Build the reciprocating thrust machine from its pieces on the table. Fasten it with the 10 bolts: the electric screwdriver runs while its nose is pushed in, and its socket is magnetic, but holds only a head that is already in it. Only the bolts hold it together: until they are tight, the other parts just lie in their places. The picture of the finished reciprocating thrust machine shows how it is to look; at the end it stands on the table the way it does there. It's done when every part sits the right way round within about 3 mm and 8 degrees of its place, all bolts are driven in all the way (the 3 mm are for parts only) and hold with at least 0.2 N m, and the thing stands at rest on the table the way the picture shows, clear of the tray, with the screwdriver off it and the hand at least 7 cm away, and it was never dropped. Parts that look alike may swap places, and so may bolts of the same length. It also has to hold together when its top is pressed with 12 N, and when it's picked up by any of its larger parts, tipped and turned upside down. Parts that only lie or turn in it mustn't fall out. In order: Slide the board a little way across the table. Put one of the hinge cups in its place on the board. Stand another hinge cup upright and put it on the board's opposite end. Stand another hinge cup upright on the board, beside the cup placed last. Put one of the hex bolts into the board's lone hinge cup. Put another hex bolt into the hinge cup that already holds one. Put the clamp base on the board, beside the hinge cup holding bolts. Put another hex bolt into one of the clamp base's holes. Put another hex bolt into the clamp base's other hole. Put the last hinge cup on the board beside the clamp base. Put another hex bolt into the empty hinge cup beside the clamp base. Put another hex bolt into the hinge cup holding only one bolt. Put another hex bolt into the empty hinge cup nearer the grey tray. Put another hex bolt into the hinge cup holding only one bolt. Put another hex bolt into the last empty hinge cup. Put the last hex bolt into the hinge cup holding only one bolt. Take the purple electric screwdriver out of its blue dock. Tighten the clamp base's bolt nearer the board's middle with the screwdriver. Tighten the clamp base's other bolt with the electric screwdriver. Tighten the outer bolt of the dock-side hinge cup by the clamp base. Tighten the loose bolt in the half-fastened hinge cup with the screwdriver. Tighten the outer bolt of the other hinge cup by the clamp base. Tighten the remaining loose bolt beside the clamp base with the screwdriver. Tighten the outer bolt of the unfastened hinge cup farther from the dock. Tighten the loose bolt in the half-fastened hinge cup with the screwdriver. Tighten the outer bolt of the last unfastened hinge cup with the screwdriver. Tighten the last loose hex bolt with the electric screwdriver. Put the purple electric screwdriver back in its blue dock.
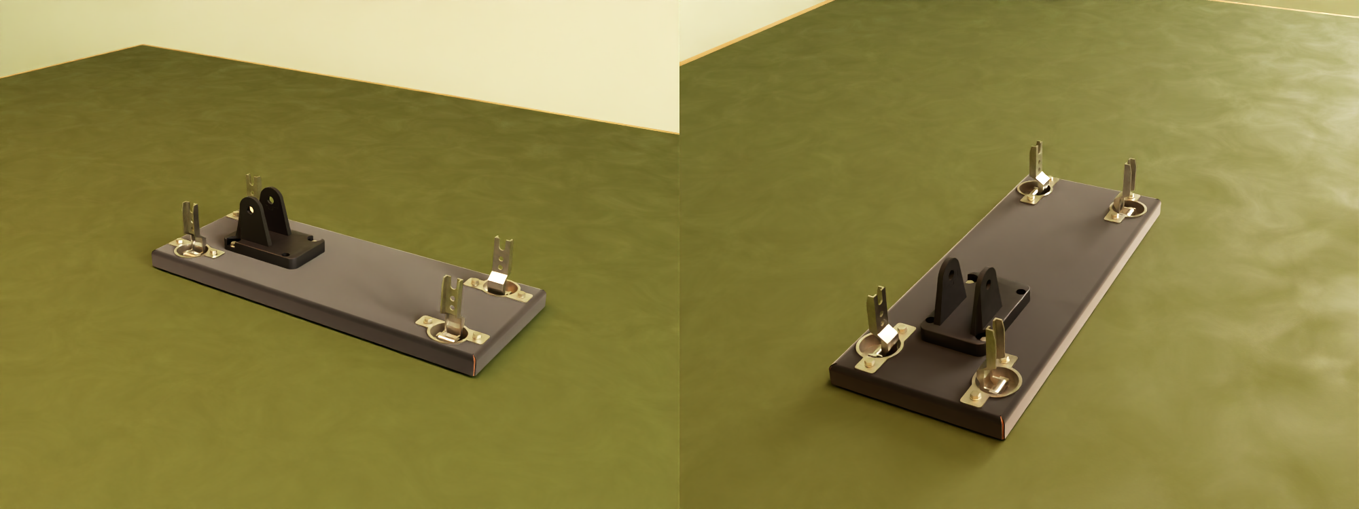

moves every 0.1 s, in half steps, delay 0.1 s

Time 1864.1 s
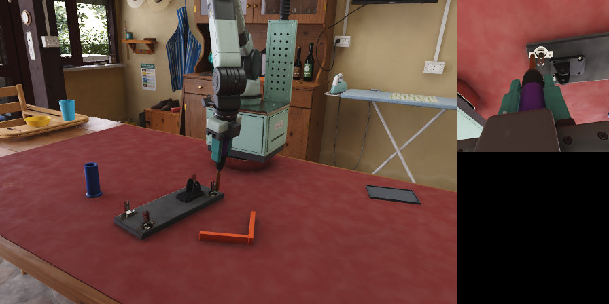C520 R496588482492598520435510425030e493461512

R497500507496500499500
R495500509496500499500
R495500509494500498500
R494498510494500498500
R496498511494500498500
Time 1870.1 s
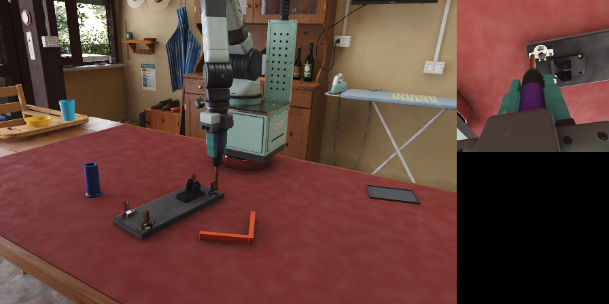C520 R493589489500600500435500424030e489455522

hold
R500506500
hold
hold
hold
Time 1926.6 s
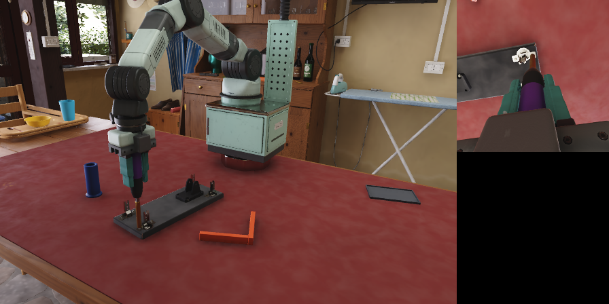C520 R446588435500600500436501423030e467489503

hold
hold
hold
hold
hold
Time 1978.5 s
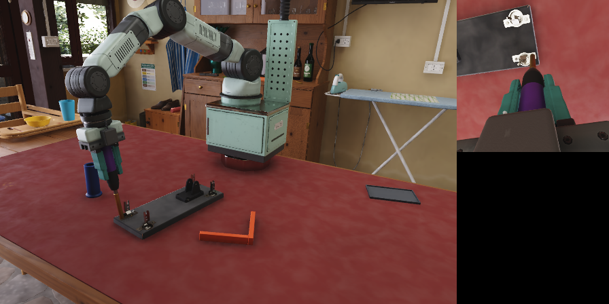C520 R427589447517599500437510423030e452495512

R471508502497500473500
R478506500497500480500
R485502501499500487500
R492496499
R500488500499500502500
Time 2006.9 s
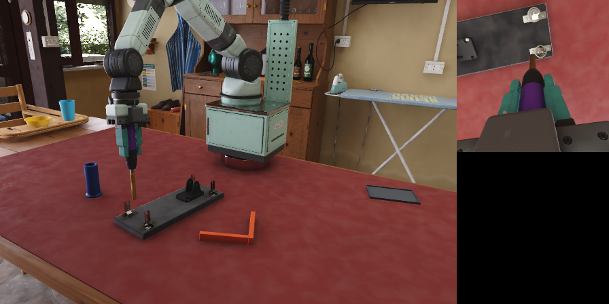C520 R437578460504599487436493424030e460469526

R466464515518492505500
R448474536506486502500
R433476553500484500500
R428476560498484499500
R423474567500484500500
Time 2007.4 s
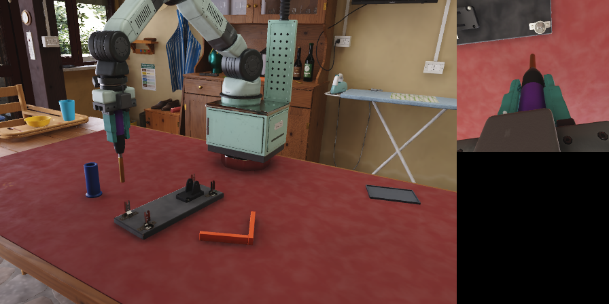C520 R427570465501600501443501418030e461469526

R424476565500482500500
R424476565500482500500
R424478563500484500500
R436482555500486500500
R449486543500488500500
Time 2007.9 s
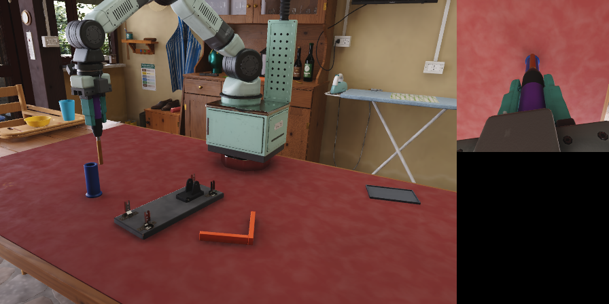C520 R407563483501600500456501410030e453468539

R466496528500492500500
R478502519500496500500
R488506508
R495506502
R499506502
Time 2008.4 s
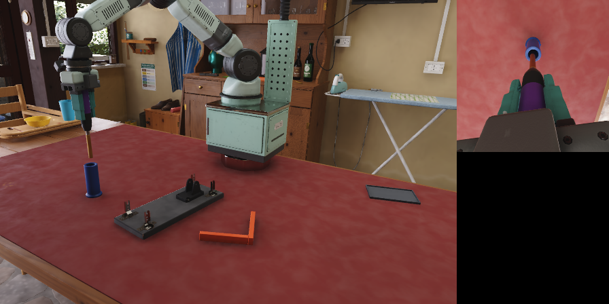C520 R398563490501600500462501407030e449470543

R500504500
hold
hold
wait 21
R500500500
R499512502
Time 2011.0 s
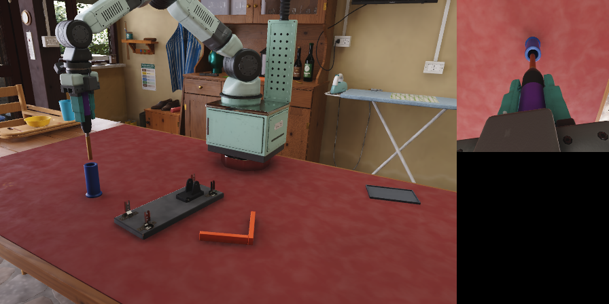C520 R398564490501600500462500407030e449470543

R499528502
R499544502
R500556500
R498562499499498502500
R499562502
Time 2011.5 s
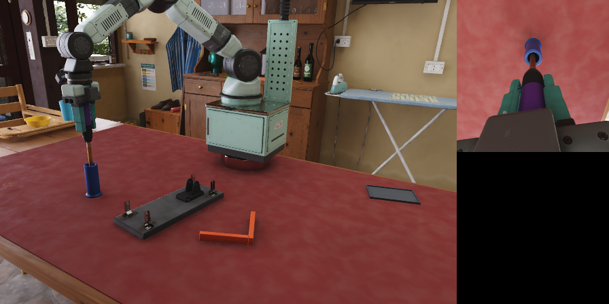C520 R398573490501600500462501407030e446474542

R499556502
R500548500
R501538498
R500526500
R500518500
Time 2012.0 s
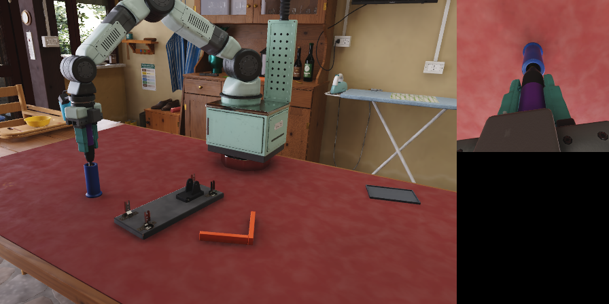C520 R397587490501600500463500407030e442481539

R500516500
R500512500
R500508500
R500504500
R500502500
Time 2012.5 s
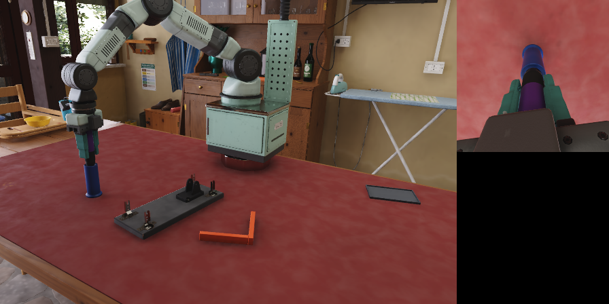C520 R397592490500600500463500407030e441483538

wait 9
R500502500500500500530
hold
hold
hold
R500500500
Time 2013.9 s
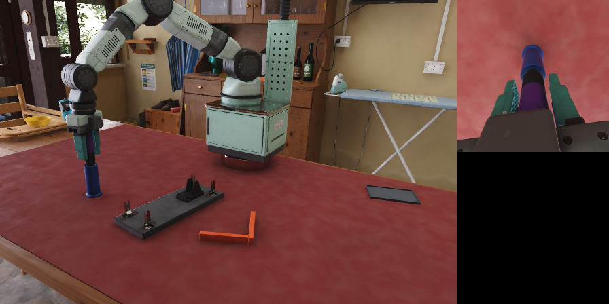C520 R397592490501600500463500407050e441484538

hold
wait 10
R500488500
R500470500
R500448500
R500434500
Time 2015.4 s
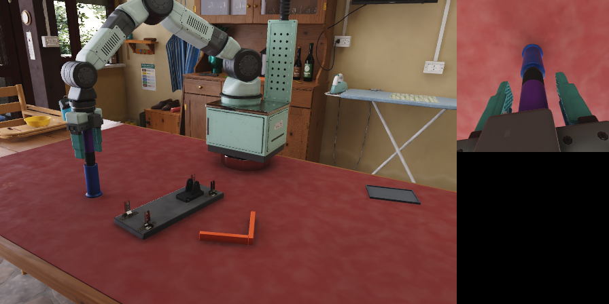C520 R397589490501600500463500407060e442482539

R502430501
R502428501
R502442501
R500458500
R498474499
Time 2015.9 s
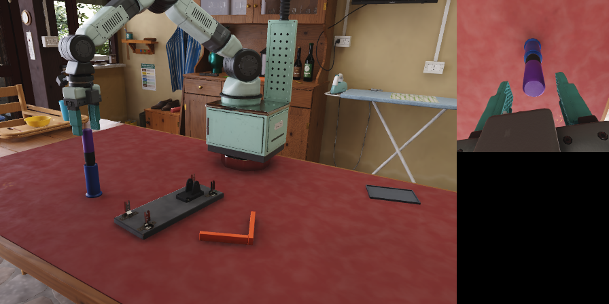C520 R398571490501600499463500407060e447472543

R498484499
R500490500
R500494500
R500496500
hold
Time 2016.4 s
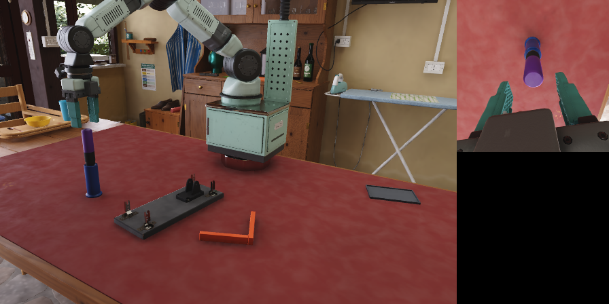C520 R398567490501600500463500407060e448471543

hold
hold
hold
hold
hold
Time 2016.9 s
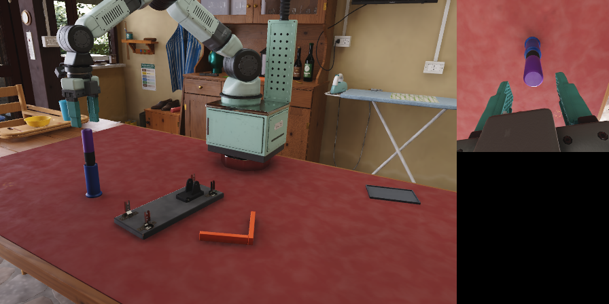C520 R398567490501600500463500407060e448471543

hold
hold
hold
hold
hold
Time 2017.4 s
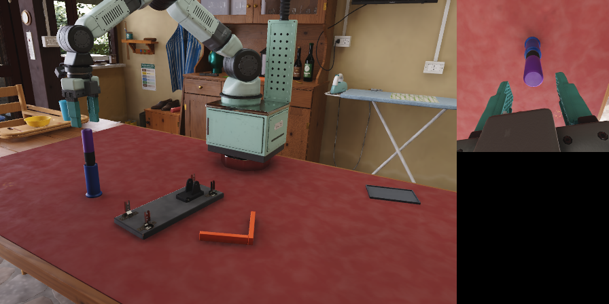C520 R398567490501600500463500407060e448471543

done
